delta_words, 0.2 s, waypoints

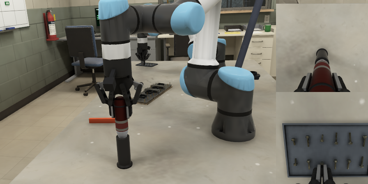R 18 434 2081, -1 100 -2, 84 0 -55, 2. L -63 283 722, 0 100 0, -98 0 19, 36. Camera 463, -2 31 95, 100 5 0

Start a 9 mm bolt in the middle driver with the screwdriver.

R up 1 tipaway 0 close 1 L up 1 close 10
